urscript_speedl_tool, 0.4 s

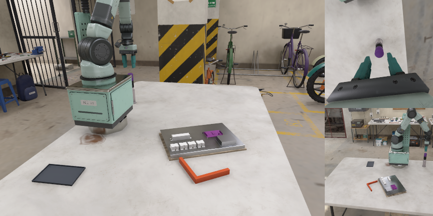R -206 269 1365, 0 100 -1, -94 0 35, 47. Camera 1271, -1 37 93, 100 2 0

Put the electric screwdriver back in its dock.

halt
